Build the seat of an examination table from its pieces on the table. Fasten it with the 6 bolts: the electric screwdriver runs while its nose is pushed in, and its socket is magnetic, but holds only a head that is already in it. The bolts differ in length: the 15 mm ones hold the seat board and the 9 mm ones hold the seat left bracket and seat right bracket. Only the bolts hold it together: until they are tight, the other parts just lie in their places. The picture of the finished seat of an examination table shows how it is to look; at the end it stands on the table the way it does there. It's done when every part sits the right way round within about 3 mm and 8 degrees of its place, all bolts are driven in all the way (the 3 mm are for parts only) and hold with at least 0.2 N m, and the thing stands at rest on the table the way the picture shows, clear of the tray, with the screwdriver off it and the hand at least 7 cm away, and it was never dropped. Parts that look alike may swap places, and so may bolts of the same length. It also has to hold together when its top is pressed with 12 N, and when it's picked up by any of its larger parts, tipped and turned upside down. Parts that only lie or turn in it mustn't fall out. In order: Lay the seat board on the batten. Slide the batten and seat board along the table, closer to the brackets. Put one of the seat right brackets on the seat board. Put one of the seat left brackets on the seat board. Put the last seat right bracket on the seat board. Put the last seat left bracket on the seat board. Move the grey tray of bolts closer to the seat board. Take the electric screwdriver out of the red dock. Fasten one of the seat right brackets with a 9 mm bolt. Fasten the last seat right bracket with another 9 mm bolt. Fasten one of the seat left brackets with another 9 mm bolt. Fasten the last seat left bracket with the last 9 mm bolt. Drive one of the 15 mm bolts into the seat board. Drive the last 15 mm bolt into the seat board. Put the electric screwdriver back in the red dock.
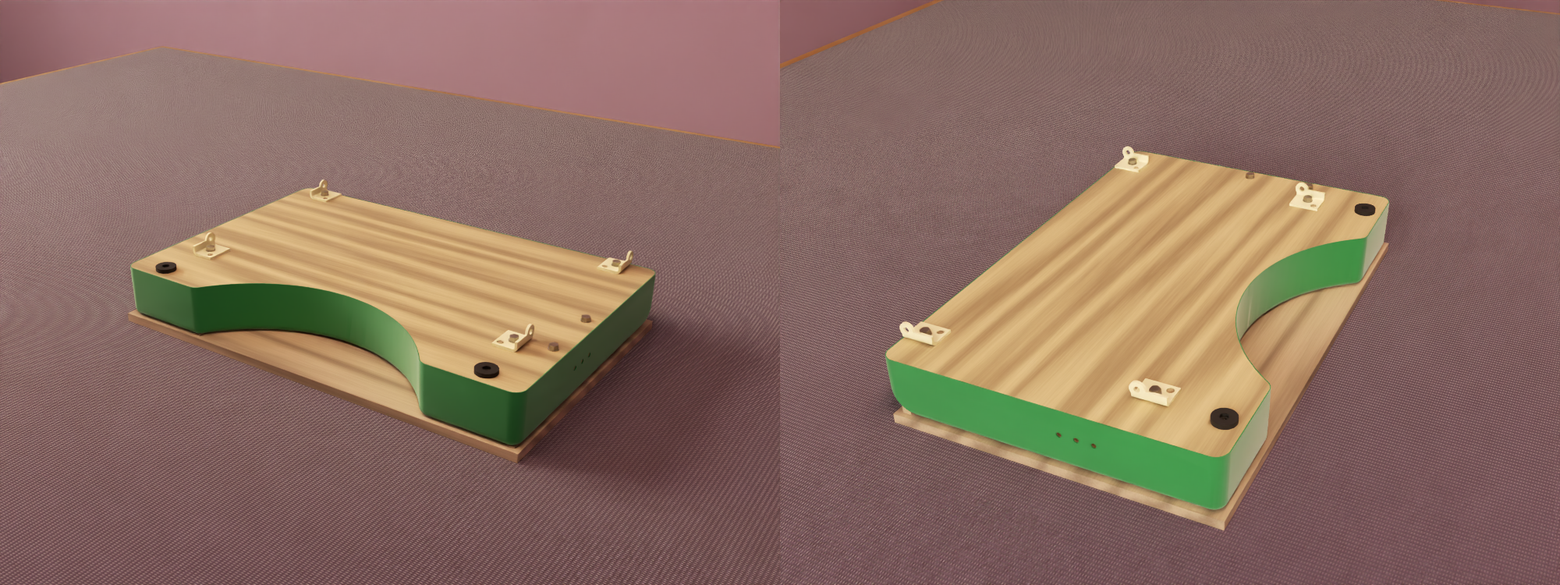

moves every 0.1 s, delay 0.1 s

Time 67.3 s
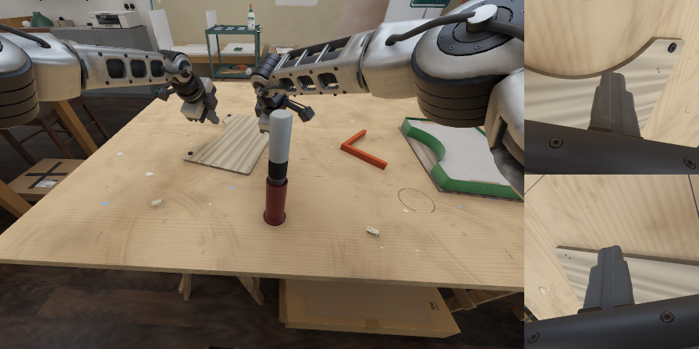C542 R509576383513585552474553419000e546512300 L461576398520585549526447580000e425516305 E504542

R496517503 L501518499
R495515503 L501515499
R496515502e497515502 L502514499
R496512503 L504512500
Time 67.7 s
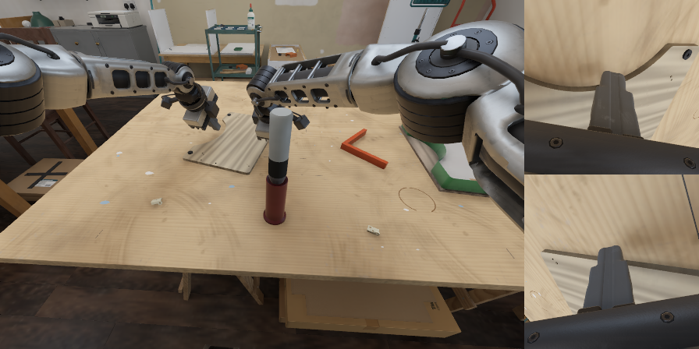C542 R507582383513585551474553419000e545517301 L461582398520585549526447580000e425519305 E504542

R495507503 L505506499
R492503502 L506502498
R493501502 L507501498
R493501502 L507501498
